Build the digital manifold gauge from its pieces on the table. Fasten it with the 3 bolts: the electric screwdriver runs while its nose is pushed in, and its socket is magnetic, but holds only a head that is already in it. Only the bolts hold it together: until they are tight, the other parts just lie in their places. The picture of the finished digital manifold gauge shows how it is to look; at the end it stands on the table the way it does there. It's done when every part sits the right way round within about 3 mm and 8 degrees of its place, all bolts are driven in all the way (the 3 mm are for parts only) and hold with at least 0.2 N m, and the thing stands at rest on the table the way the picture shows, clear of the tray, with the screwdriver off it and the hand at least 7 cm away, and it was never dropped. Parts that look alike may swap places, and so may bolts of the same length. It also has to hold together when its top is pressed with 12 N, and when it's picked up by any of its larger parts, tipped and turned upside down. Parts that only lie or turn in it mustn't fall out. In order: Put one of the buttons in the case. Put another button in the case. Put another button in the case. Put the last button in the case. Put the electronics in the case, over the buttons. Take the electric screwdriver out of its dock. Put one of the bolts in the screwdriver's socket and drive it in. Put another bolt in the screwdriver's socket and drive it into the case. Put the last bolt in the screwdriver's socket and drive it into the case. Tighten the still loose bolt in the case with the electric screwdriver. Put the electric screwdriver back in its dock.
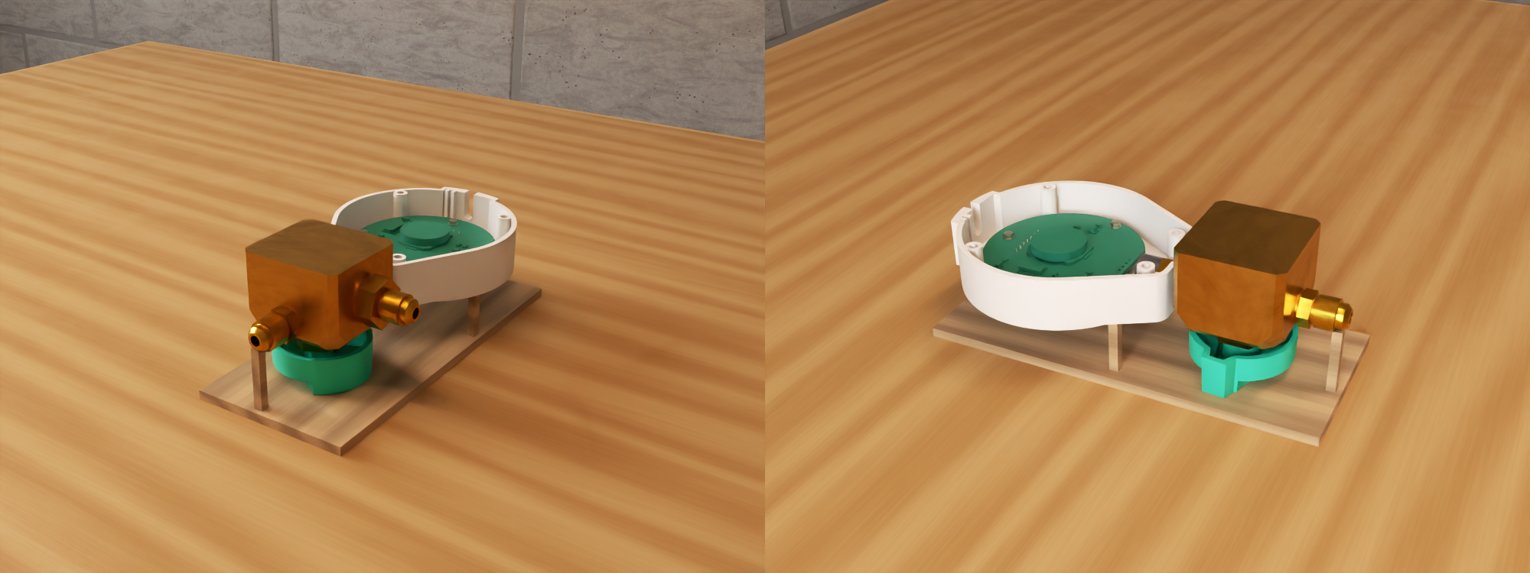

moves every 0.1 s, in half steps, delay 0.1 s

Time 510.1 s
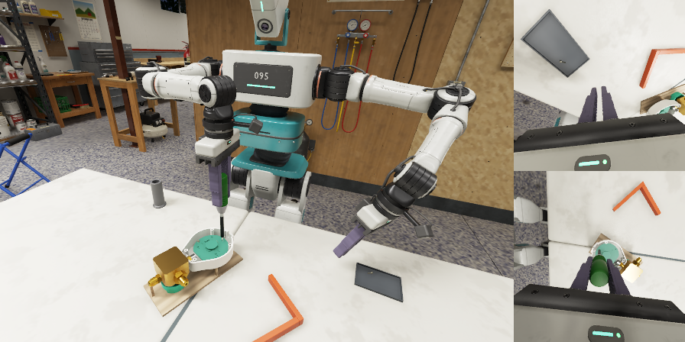C527 R482586379500600501465501406033e429523432 L562618367467593512427482434011e631526411

L552500490509424464500
L552500490504424467500e501488502
L550504491501430469500
L546512491498438473496
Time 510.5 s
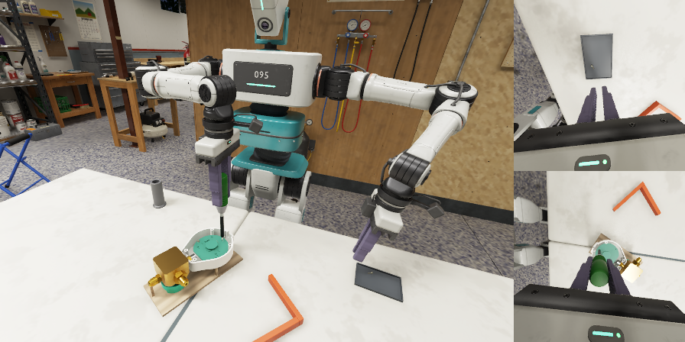C527 R482586379500600501465501406033e429522432 L574618365488599504473501404014e632524412

L534518494498452480500
L521518497497468488500
L510518501499482494506
L501518502
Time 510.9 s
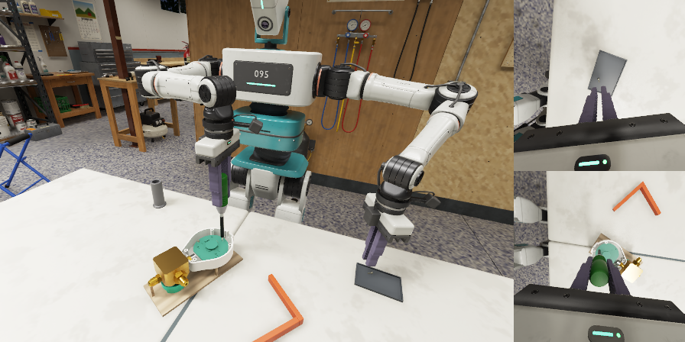C527 R482587379500600501465501406033e429522432 L580621364500600501504501400010e631524411

L500512500
hold
L500500500
hold
hold
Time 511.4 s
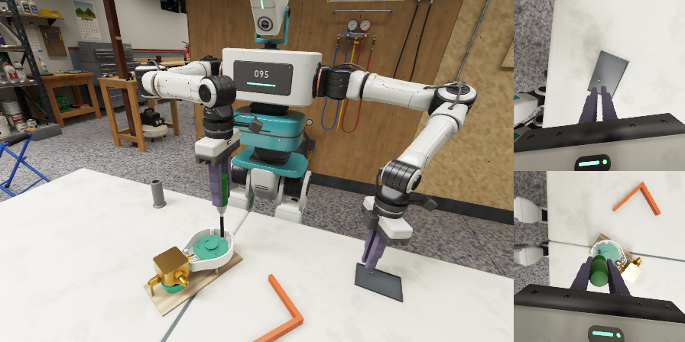C527 R482586379500600501465501406033e429522432 L581624364500600501506500400010e630525410

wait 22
R498500501
R498504501
R498508501
R500506500
R500504500
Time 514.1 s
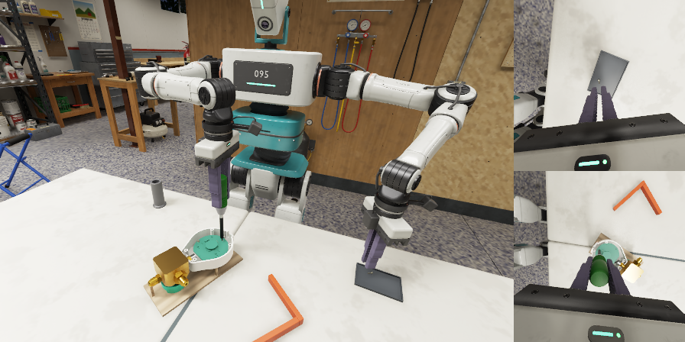C527 R481588379500600501465501406033e428523432 L581624364500600501506500400010e630525410

R500502500
hold
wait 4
R500502500
R500508500
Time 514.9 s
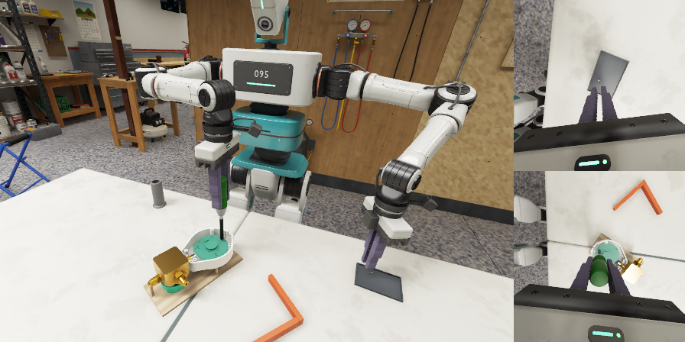C527 R481589379500600501465501406033e428523432 L581624364500600501506500400010e630525410

R500512500
R500512500
R498512501
hold
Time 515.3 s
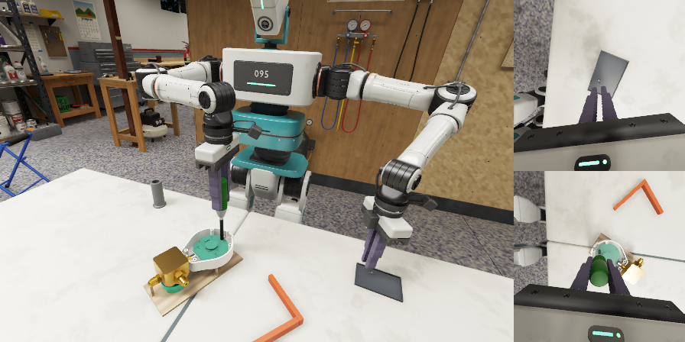C527 R481590379500600501465501406033e429524432 L581624364500600500506500400010e630524410

hold
R498510501
hold
hold
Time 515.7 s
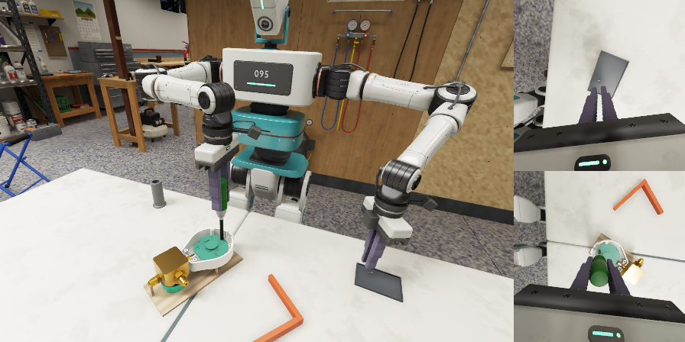C527 R481590379501600501465501406033e428524432 L581624364500600500506500400010e630525410

R498510501
R498512501
hold
hold
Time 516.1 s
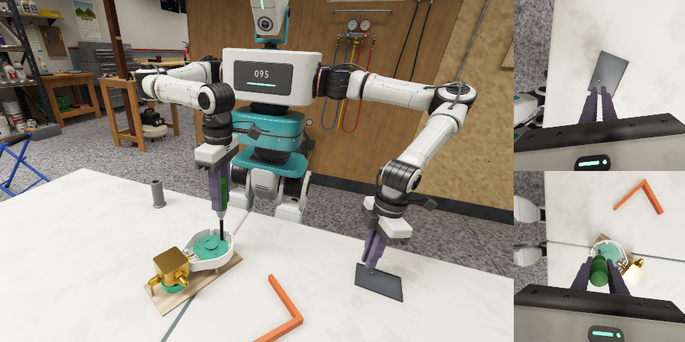C527 R481590379501600501465501406033e428524432 L581624364500600500506500400010e630525410

R498512501
hold
hold
hold
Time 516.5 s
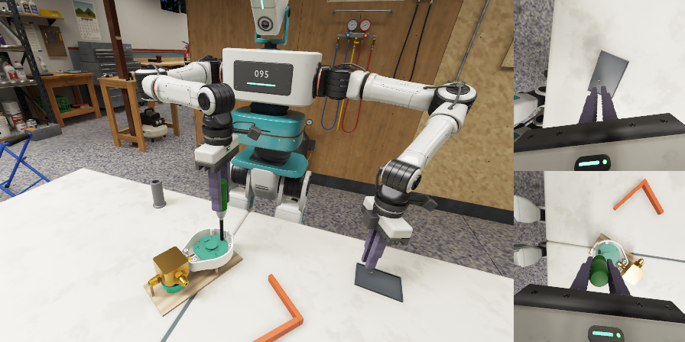C527 R481590379501600500465501406033e428524432 L581624364500600500506500400010e630525410

R498512501
hold
R498512501
hold
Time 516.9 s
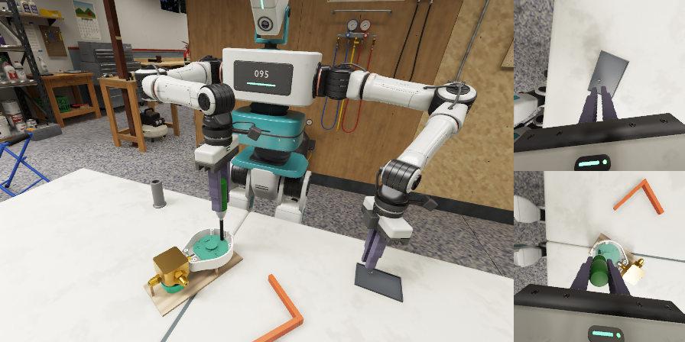C527 R481591379501600500465501406033e428524432 L581624364500600500506500400010e630525410

hold
hold
hold
hold
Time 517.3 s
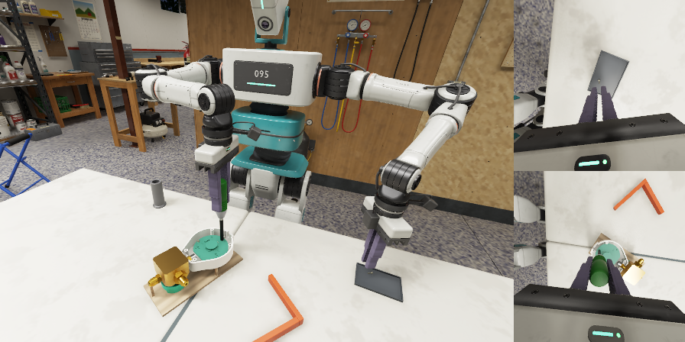C527 R481591379501600500465501406033e428524432 L581624364500600500506500400010e630525410

hold
R498512501
hold
hold
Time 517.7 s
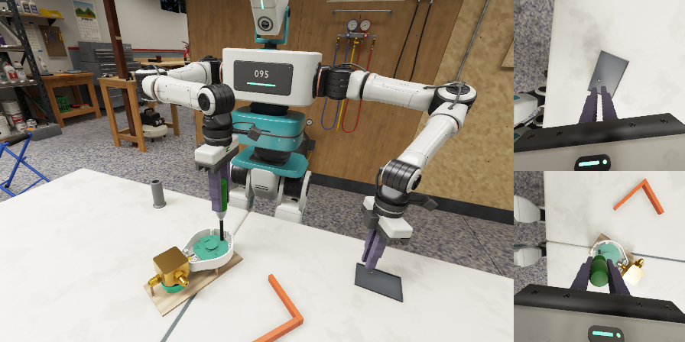C527 R481591379501600500465501406033e428524432 L581624364500600500506500400010e630525410

R498512501
hold
R498514501
hold
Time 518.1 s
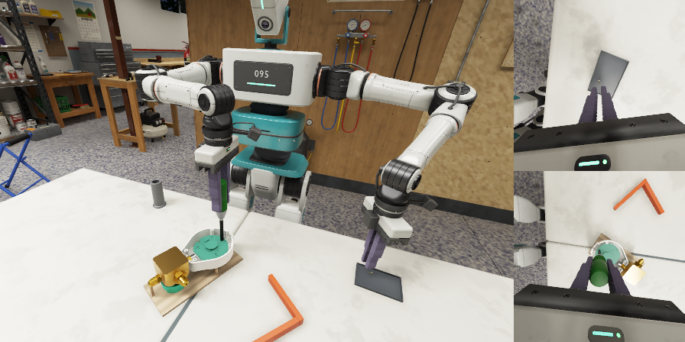C527 R481591379501600500465501406033e428524432 L581624364500600500506500400010e630525410

R498512501
hold
hold
hold
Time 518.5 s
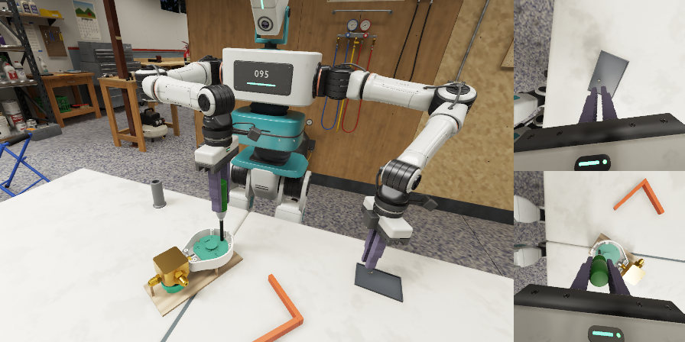C527 R481591379501600500465501406033e428524432 L581624364500600500506500400010e630525410

R498512501
hold
hold
R498514501
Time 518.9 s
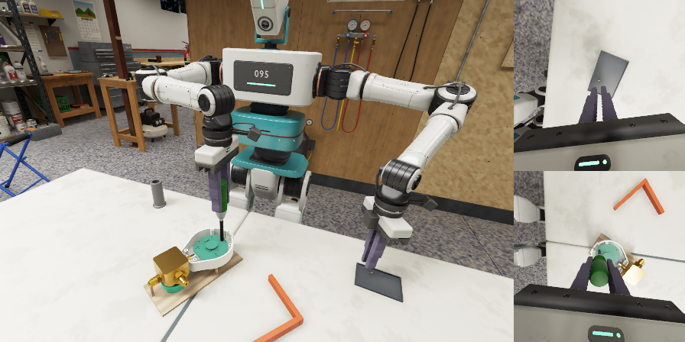C527 R481591379501600500465501406033e428524432 L581624364500600500506500400010e630525410

hold
R498512501
hold
hold
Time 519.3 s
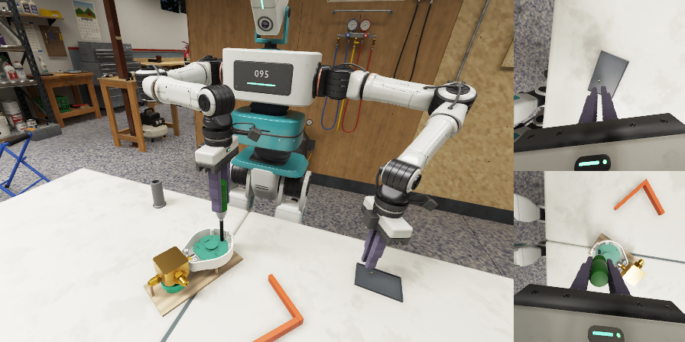C527 R481591379501600500466501406033e428524432 L581624364500600500506500400010e630525410

hold
hold
hold
Re500498500
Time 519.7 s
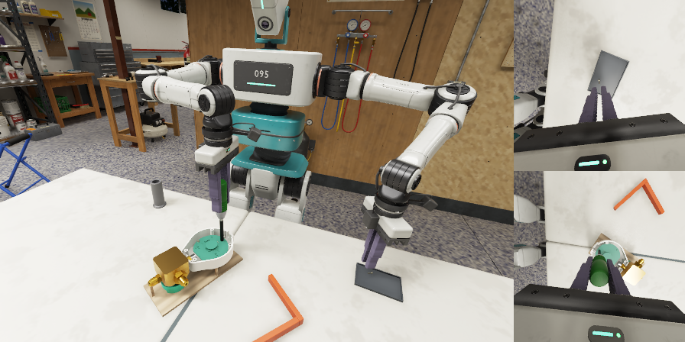C527 R481591379501600500465501406033e428524432 L581624364500600500506500400010e630525410

hold
hold
hold
hold
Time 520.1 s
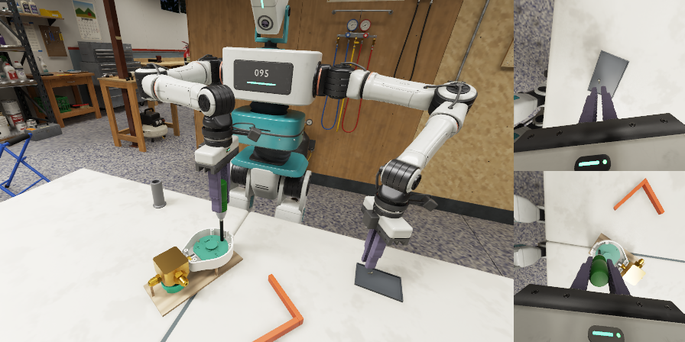C527 R481591379501600500465501406033e428524432 L581624364500600500506500400010e630524410

hold
hold
hold
hold
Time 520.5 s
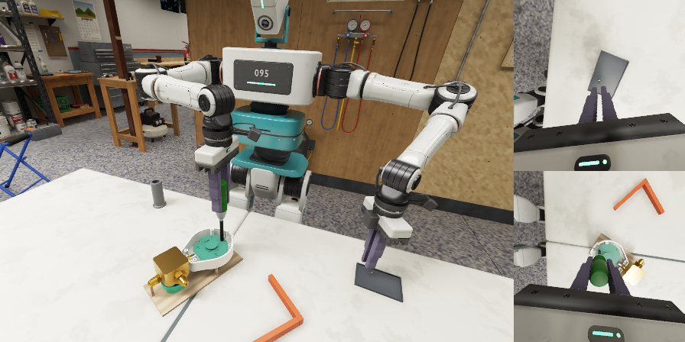C527 R481591379501600500465501406033e428524432 L581624364500600500506500400010e630524410

hold
hold
hold
hold
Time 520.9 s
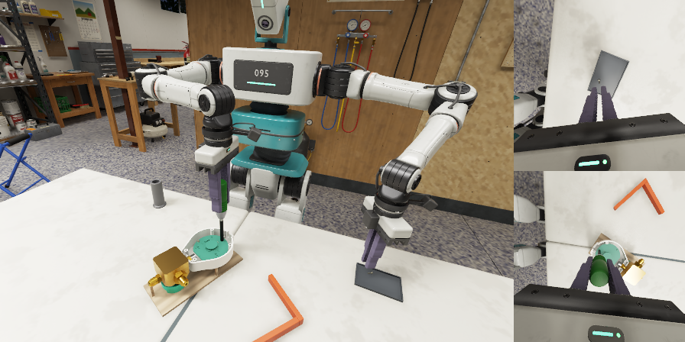C527 R481591379501600500465501406033e428524432 L581624364500600500506500400010e630524410

hold
hold
hold
hold
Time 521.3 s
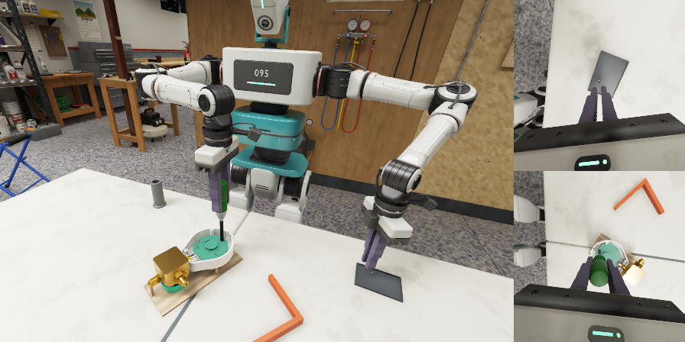C527 R481591379501600500465501406033e428524432 L581624364500600500506500400010e630524410

hold
hold
hold
hold
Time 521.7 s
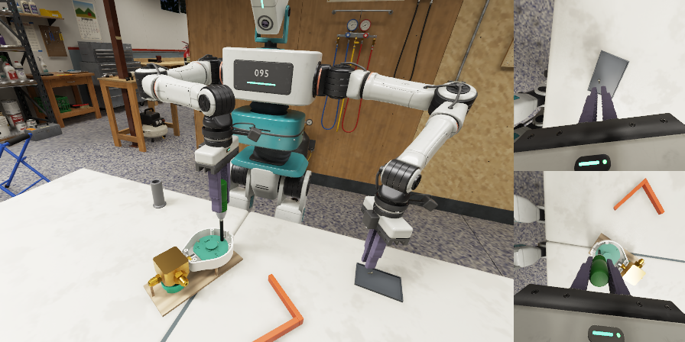C527 R481591379501600500465501406033e428524432 L581624364500600500506500400010e630524410

hold
hold
hold
hold
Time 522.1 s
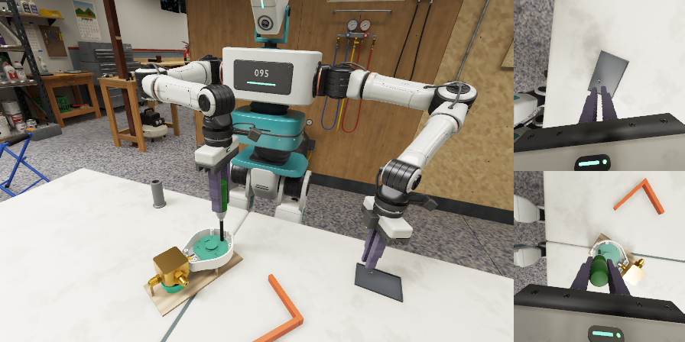C527 R481591379501600500465501406033e428524432 L581624364500600500506500400010e630524410

hold
hold
hold
hold
